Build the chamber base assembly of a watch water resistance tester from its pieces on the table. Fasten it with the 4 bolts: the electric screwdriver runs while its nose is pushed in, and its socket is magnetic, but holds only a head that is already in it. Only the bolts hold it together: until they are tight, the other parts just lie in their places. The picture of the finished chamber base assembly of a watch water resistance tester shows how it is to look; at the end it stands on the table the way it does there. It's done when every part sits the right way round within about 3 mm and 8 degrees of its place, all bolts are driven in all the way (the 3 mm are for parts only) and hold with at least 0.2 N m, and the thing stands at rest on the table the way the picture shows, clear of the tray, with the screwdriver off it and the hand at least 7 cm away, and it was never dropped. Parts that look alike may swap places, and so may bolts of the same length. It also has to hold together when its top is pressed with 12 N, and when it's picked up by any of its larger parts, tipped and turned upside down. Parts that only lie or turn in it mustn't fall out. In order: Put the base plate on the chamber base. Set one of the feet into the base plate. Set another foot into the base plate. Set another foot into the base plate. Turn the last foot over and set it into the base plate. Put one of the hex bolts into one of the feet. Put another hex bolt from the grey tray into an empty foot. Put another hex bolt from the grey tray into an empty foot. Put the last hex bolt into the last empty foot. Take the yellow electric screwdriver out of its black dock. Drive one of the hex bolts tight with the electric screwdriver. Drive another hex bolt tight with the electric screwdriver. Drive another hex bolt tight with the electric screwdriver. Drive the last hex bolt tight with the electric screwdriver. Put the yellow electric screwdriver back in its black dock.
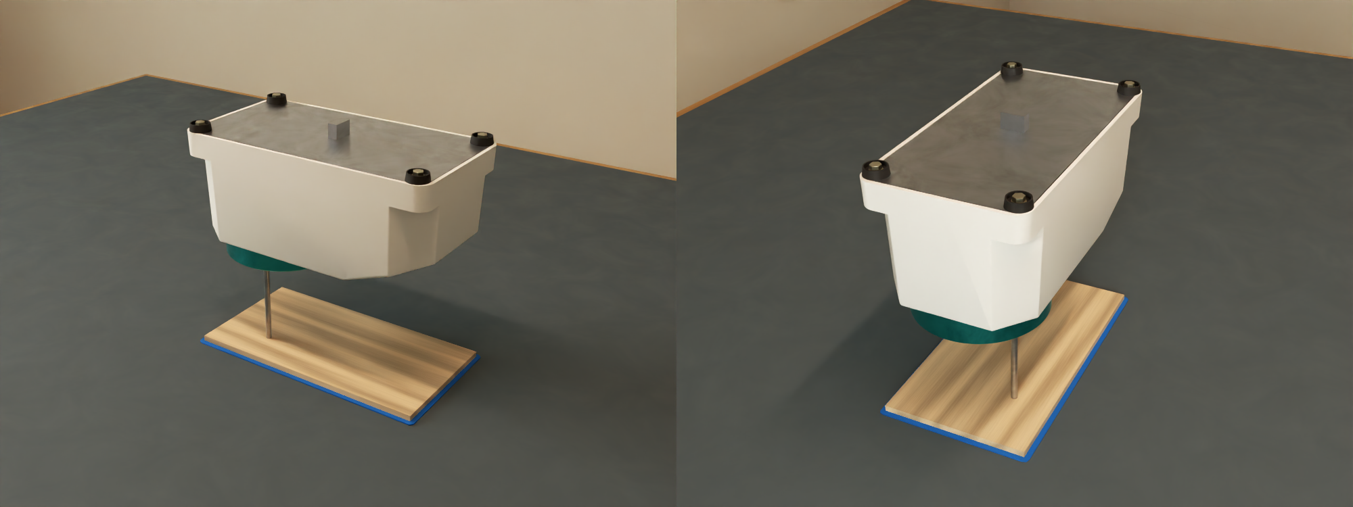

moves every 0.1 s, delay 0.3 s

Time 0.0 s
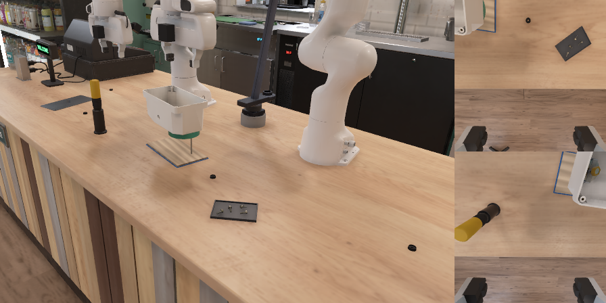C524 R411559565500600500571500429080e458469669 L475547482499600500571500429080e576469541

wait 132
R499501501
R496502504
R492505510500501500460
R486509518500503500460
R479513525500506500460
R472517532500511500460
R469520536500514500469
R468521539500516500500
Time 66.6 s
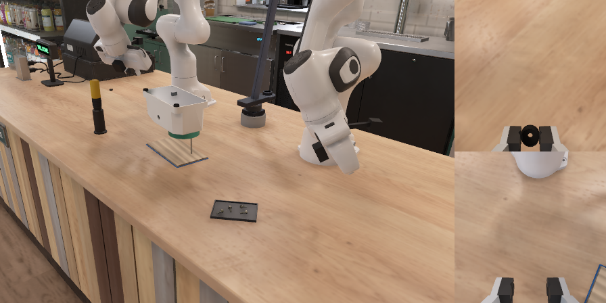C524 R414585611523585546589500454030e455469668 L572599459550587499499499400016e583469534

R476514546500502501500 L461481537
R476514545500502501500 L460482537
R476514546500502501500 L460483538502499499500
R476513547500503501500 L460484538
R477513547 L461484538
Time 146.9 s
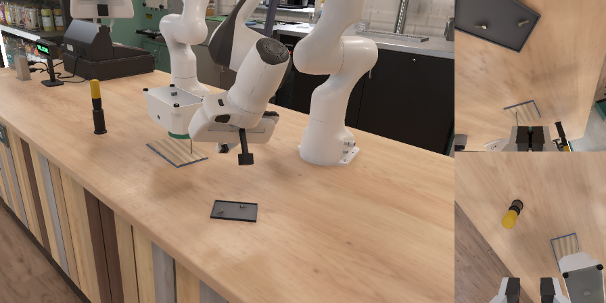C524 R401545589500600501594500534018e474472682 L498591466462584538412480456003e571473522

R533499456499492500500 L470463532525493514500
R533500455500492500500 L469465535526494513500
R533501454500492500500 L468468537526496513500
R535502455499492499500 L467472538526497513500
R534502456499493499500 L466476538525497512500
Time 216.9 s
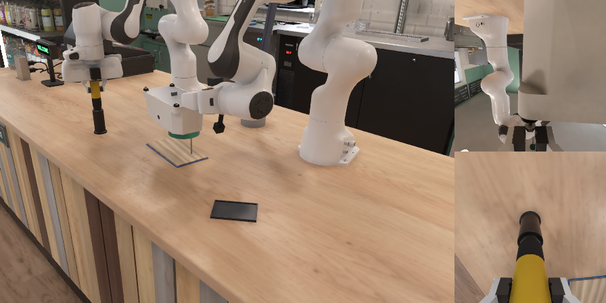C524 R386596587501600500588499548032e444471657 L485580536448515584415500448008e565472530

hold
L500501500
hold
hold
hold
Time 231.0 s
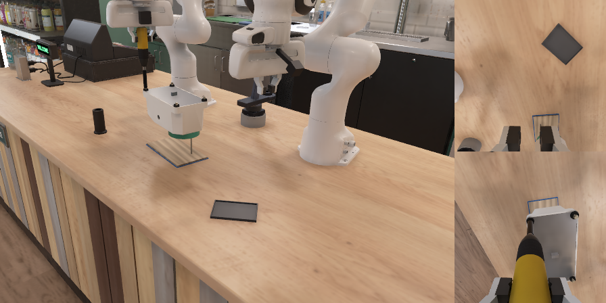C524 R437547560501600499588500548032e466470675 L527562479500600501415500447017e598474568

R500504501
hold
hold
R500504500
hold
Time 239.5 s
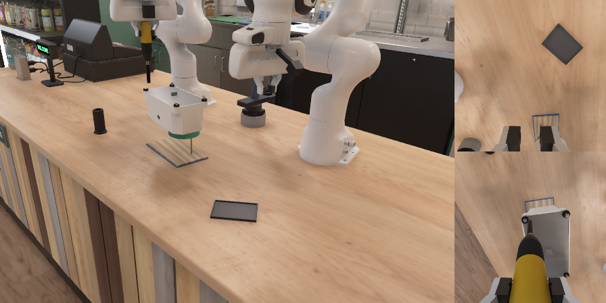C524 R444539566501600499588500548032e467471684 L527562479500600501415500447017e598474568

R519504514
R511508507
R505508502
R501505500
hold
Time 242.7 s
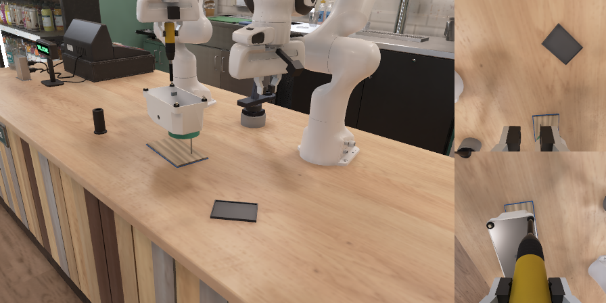C524 R456545575501600500588500548032e470473693 L527562479500600501415500447017e598474568

hold
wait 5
R500500500
R501502500
R501504501
R501505501
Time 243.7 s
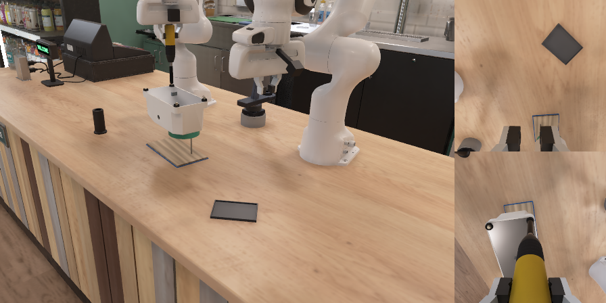C524 R456546575501600500588500548032e470473693 L527562479500600501415500447017e598474568

hold
hold
R500504501
hold
hold
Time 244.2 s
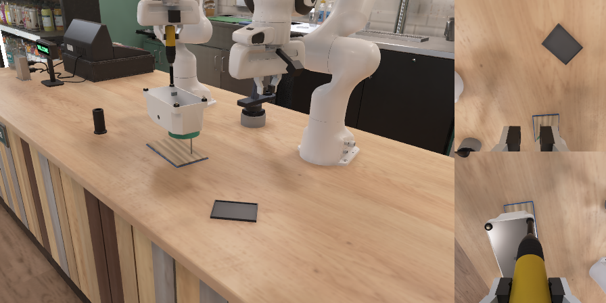C524 R456547575500600500588500548032e470473693 L527562479500600501415500447017e598474568

R500504501
hold
hold
hold
R500504501
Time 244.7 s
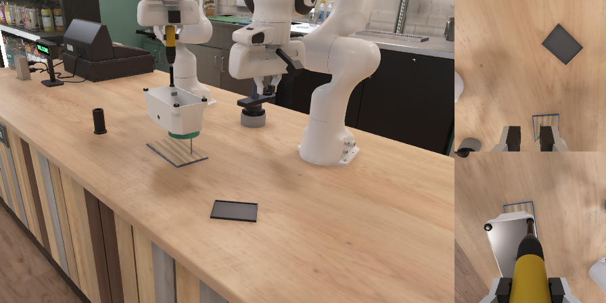C524 R456547575500600500588500548032e470473693 L527562479500600501415500447017e598474568

hold
R500504501
hold
R500504501
hold
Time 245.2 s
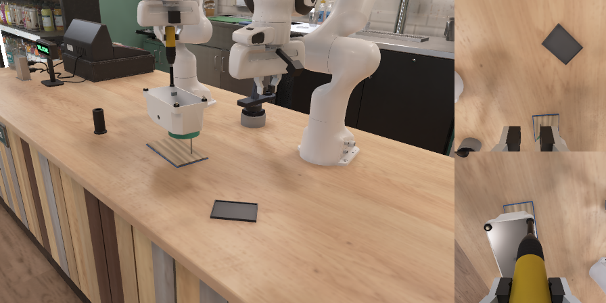C524 R456548575500600499588500548032e470473693 L527562479500600501415500447017e598474568

hold
hold
Re493499499
R500504500
hold
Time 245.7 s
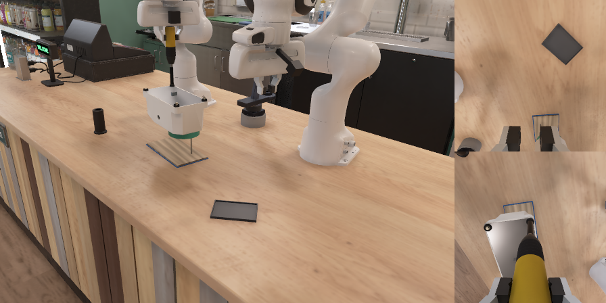C524 R456548575500600499588500548032e470473693 L527562479500600501415500447017e598474568

R500504501
R500504501
hold
R500504500
R500505501
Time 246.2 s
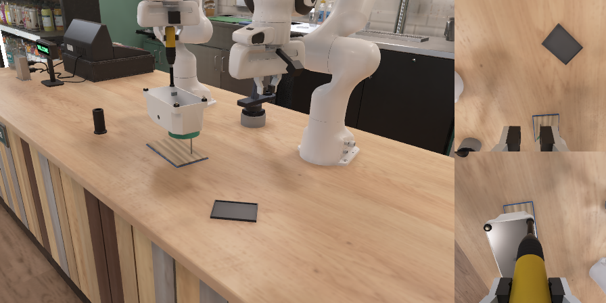C524 R456548575501600499588500548032e469473693 L527562479500600501415500447017e598474568

hold
hold
hold
R500504500
R500505500
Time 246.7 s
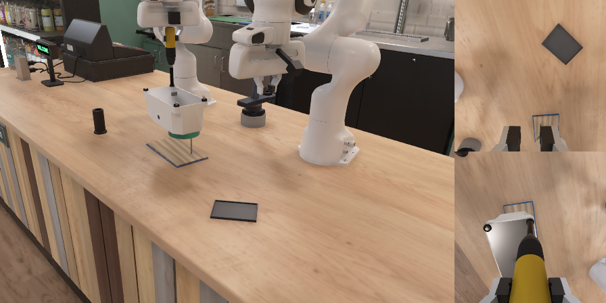C524 R456548575501600499588500548032e469473693 L527562479500600501415500447017e598474568

hold
hold
hold
hold
R500505501
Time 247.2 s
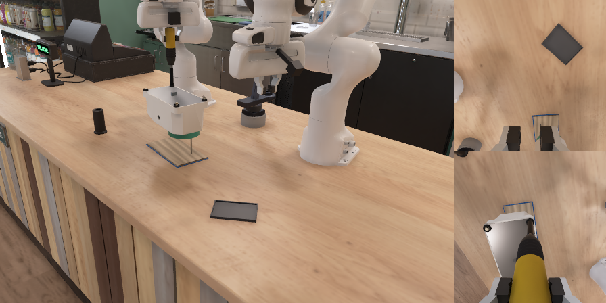C524 R456549575501600500588500548032e469473693 L527562479500600501415500447017e598474568

hold
hold
hold
hold
hold
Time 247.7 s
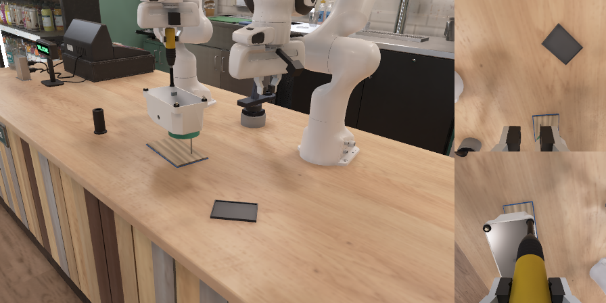C524 R456549575500600499588500548032e469473693 L527562479500600501415500447017e598474568

hold
hold
hold
hold
hold
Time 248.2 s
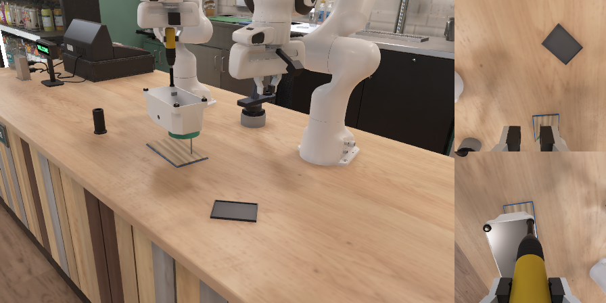C524 R456549575501600499588500548032e469473693 L527562479500600501415500447017e598474568

Re493499499
hold
hold
hold
hold
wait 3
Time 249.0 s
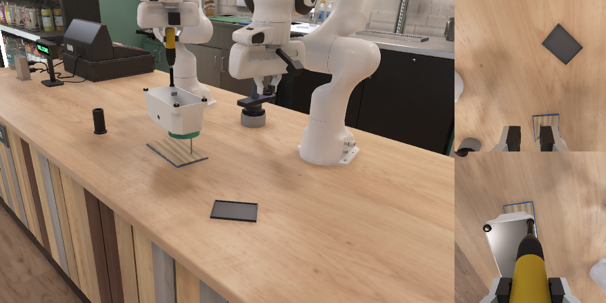C524 R456549575501600499588500548032e467473693 L527562479500600501415500447017e598474568

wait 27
R500500501
R500493500
R502483498
R506473493
R514473482
R523480471
R529488462
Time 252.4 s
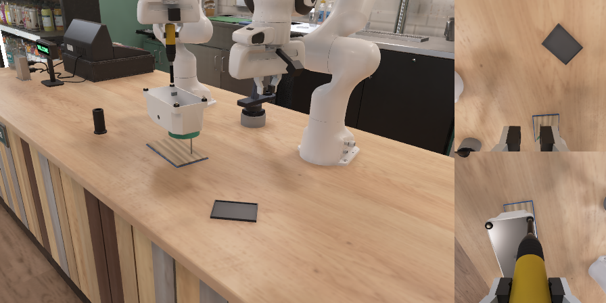C524 R458541573500600499588500548032e467473693 L527562479500600501415500447017e598474568

R531491457
R532492455
R532490456499500499500
R531492458
R529497461
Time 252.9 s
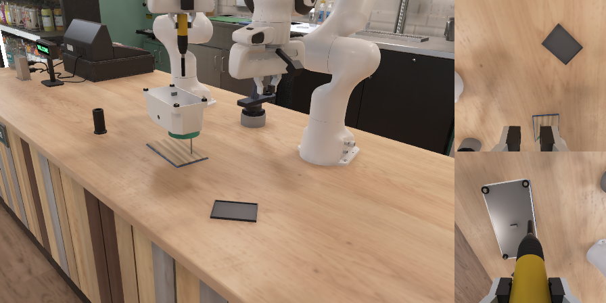C524 R472535554500600500588500548032e464469674 L527562479500600500415500447017e598474568

R523506469
R516513479
R508514489
R503511496
R500505500
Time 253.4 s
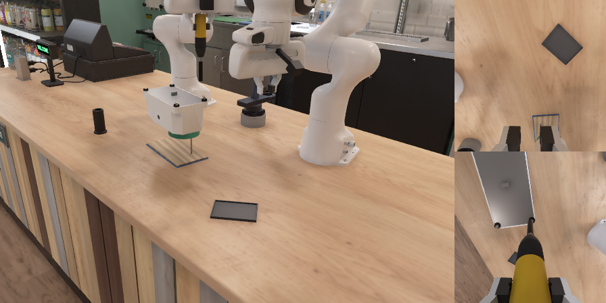C524 R485536536501600500588500548032e461471654 L527562479500600501415500447017e598474568

R500502501
hold
hold
hold
hold
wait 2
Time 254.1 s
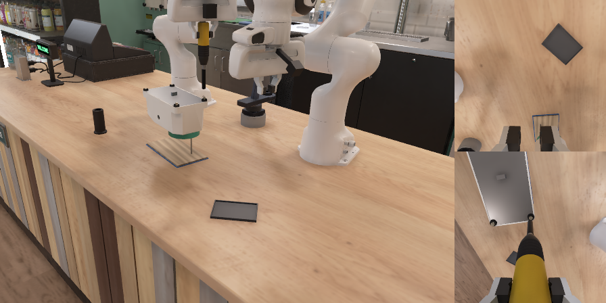C524 R486539535501600499588500548032e460471652 L527562479500600501415500447017e598474568

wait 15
R500502500
R501508500
R501513500
R501513501
R500511501
R500507500
R500504500
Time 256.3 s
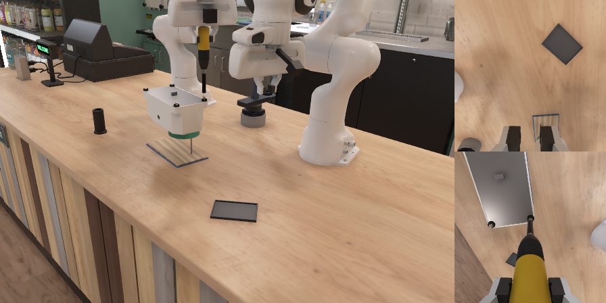C524 R486544535501600499588500548032e460471652 L527562479500600501415500447017e598474568

R500501500
R500500500
hold
hold
hold
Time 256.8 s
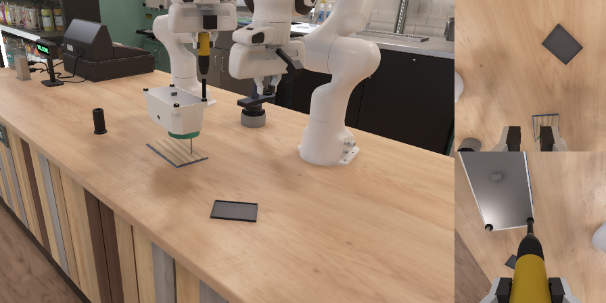C524 R486546535501600499588500548032e460471651 L527562479500600501415500447017e598474568

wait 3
R500502500
R500504500
R500506500
R500507501
R500505501
hold
hold
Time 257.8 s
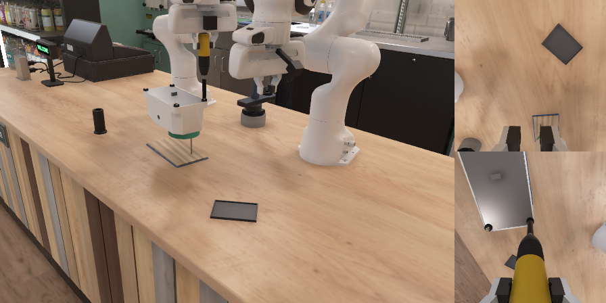C524 R486547535501600499588499548032e460471651 L527562479500600501415500447017e598474568

R500505501
hold
R499505501
hold
hold
